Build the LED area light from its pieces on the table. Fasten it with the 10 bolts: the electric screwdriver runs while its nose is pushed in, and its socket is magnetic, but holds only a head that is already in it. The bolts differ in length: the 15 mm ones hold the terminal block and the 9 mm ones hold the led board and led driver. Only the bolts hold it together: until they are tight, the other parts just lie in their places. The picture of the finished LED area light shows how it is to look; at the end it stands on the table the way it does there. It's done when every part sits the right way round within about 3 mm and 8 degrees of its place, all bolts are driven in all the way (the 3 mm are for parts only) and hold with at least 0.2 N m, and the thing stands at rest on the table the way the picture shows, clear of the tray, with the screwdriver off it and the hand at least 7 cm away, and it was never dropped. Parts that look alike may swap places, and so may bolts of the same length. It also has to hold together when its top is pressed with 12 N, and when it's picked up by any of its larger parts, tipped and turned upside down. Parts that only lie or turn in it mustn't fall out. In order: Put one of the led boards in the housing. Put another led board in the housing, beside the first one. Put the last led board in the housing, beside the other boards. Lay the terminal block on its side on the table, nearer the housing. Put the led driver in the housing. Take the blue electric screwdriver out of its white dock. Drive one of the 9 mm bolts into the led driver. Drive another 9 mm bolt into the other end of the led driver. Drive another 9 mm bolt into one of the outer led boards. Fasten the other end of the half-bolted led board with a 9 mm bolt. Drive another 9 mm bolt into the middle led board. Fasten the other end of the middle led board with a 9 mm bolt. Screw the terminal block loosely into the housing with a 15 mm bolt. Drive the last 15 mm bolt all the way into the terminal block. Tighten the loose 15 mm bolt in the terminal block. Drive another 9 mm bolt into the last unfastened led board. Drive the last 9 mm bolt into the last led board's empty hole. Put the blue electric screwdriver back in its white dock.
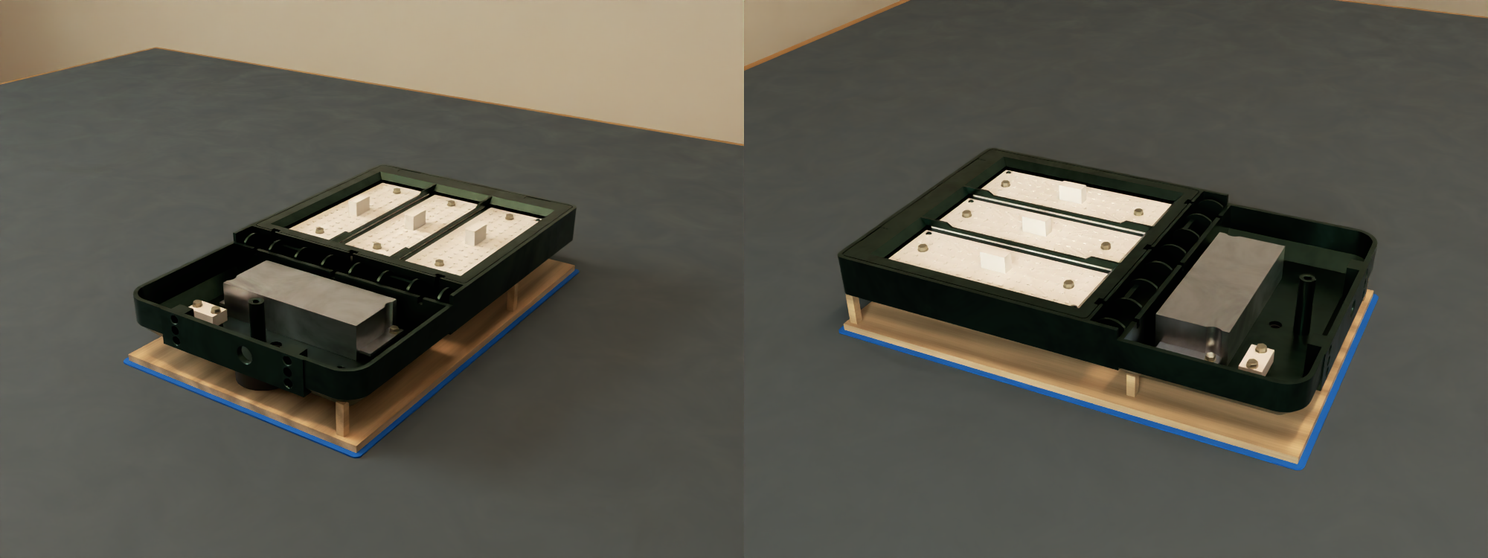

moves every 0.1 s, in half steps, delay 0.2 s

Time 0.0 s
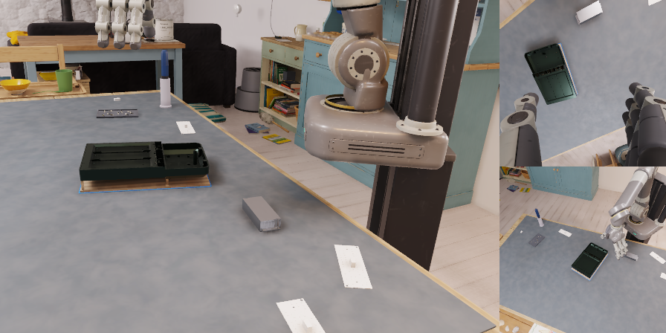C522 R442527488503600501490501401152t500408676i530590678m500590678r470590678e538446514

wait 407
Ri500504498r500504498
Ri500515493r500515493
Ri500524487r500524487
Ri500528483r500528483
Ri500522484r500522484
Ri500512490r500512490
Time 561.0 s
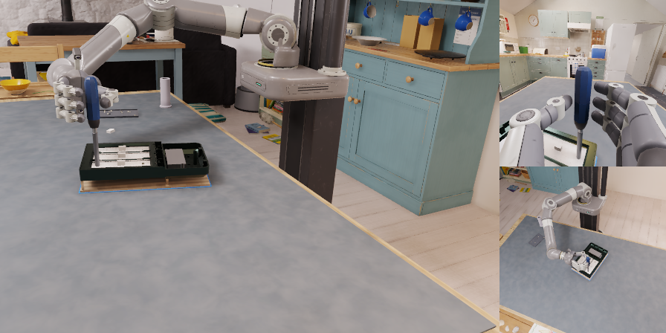C522 R409573514552500415415500448036t500469676i530528678m500528678r470528678e428527645

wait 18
R500500500500498500500t500501500i500499500m500499500r500499500
R498500501500492500500t500504499i500498499m500498499r500497499
R498502501500492500500t500506498i500497499m500497499
Rt500506499
Rt500499501i500501501m500501501r500501501
hold
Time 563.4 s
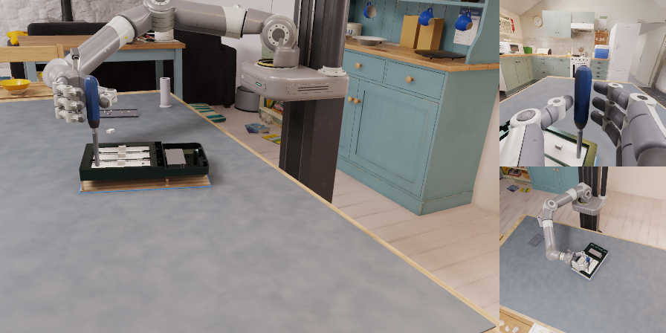C522 R409574514555500417417500445031t500473675i530526677m500526677r470526677e428528642

Rt500496501
hold
hold
hold
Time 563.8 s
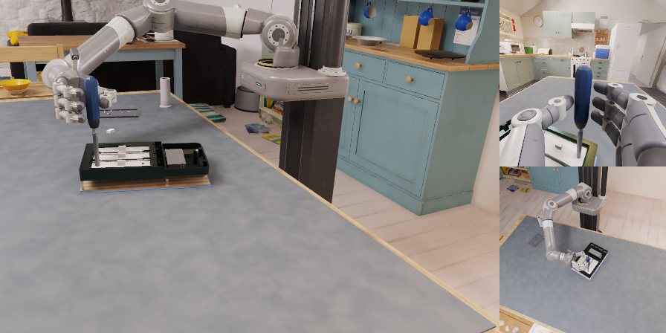C522 R409573514555500417417500445034t500471676i530527678m500528678r470527678e428529642

Rt500501500m500499500r500499500
R501498502i500499500
hold
R501498502
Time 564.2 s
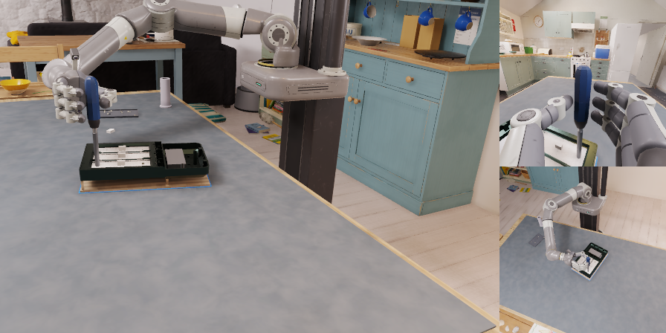C522 R409573514555500417417500445033t500471676i530527678m500527678r470527678e428528642

hold
hold
hold
hold
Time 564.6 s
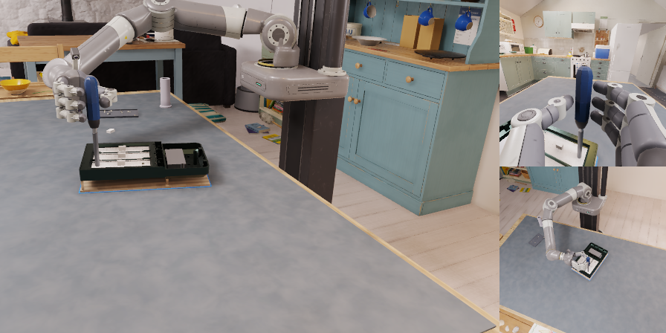C522 R409573515555500417417500445032t500471676i530526678m500527678r470527678e428528643

hold
hold
hold
Rt500504500i500495500m500495500r500494500
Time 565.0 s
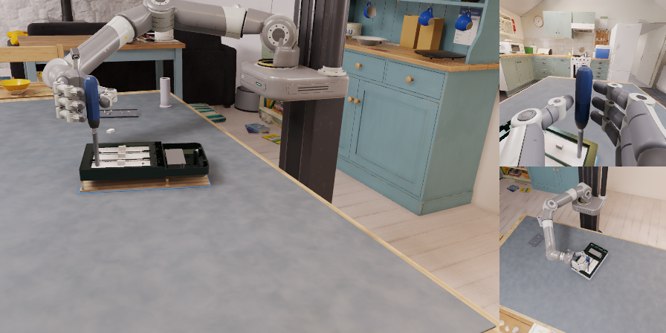C522 R409573515555500417417500445032t500471676i530526678m500527678r470527678e428528643

hold
Rt500504500i500495500m500495500
Rt500504500i500495500m500495500r500494500
Rt500499500i500495500m500494500r500499500
Rt500501500i500499500m500499500r500498500
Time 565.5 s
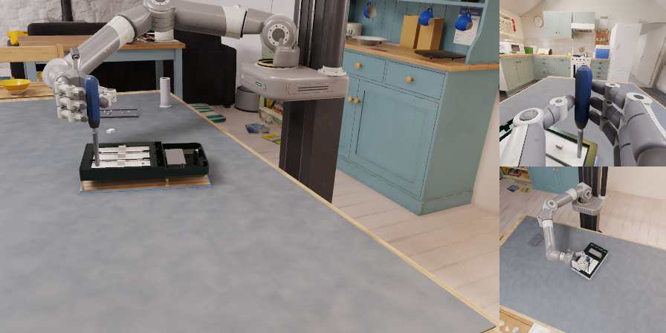C522 R409573515555500417417500445025t500474676i530522678m500522678r470522679e428528643

Rt500509497i500497498m500497498r500495498
Rt500518494i500494497m500494497r500491497
Rt500523491i500490496m500490496r500489495
Rt500521492r500489496
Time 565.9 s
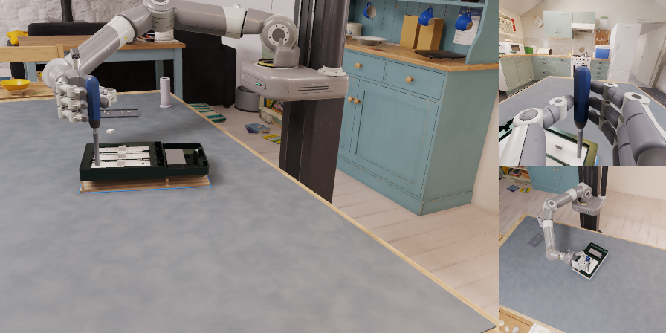C522 R409573515555500417417500445023t500474676i530520678m500521678r470521679e428528643

Ri500489497m500489497r500488496
Rm500489496
hold
Ri500489496
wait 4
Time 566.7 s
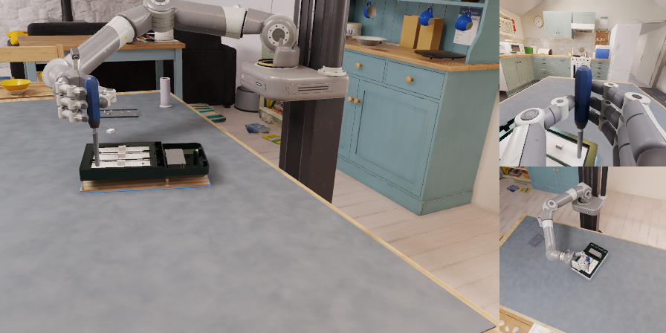C522 R409573515555500417417500445021t500476675i530520678m500520678r470520678e428528643

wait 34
Rm500490497
Rt500519493
Ri500490497
hold
hold
hold
Rt500518493
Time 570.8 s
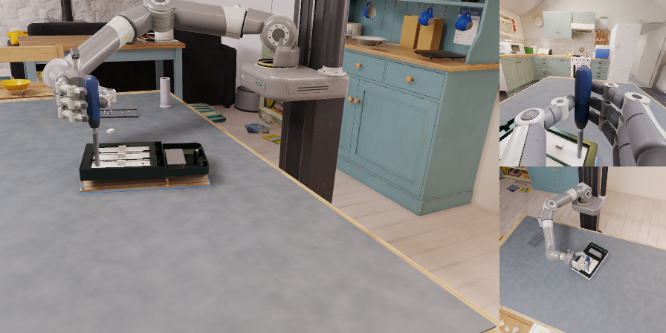C522 R409573515555500417417500445021t500476675i530520678m500520678r470521678e428528643

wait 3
R500502500
R500508500
R500514500502500499500
R500516500
hold
Ri500487495m500488495
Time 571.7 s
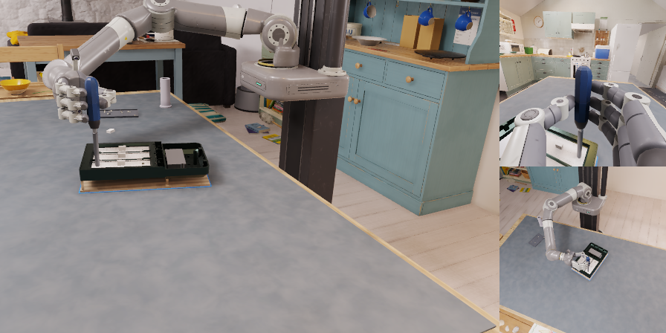C522 R409574514555500417417500445021t500477675i530521678m500521678r470521679e428529642

R498512501t500514496m500486495r500485494
R500514500t500517494i500488496m500489496r500487495
R500514500i500489496
hold
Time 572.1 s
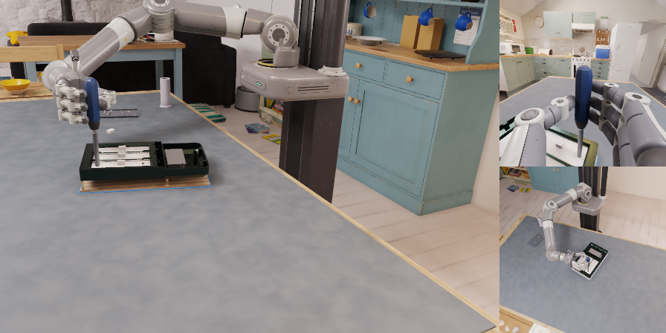C522 R409574514556500417417500444021t500476675i530520678m500521678r470521678e428529642

hold
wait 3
Rr500489496e501498496
hold
R500512500
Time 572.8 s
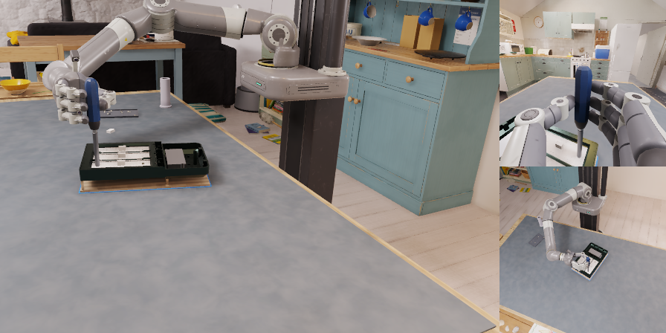C522 R409574514555499417417500445021t500476675i530520678m500520678r470520678e428529642

R500504500
R500494500
R500482500
R500474500
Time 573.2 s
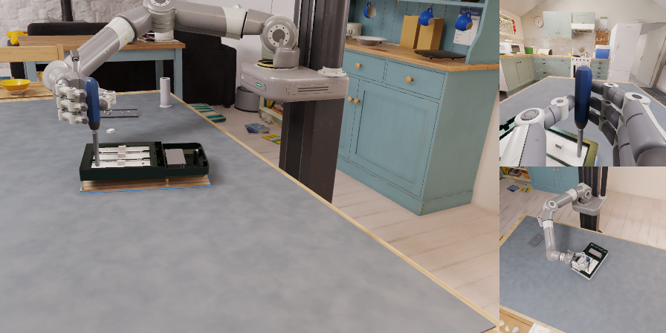C522 R409574514555500417417500445021t500476675i530520678m500520678r470520678e428528642

R500464500
R501468502
R501482502
hold
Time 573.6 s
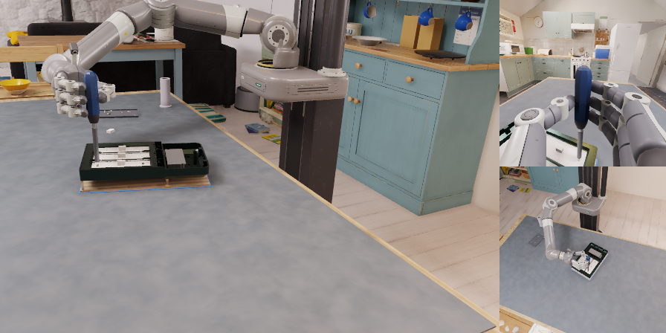C522 R409568514555500417417500445021t500476675i530520678m500520678r470520678e429524642

hold
hold
hold
hold
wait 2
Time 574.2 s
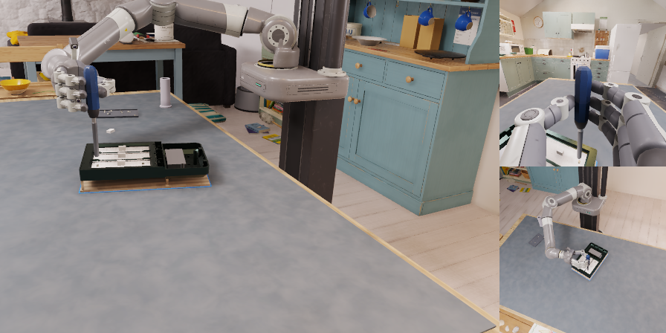C522 R409567515555500417417501445021t500476675i530520678m500520678r470520678e429523643

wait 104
R500498500
R500490500
R499484502504500499500
R493488512517504493500
R488498522529508487500
R482506531538512482500
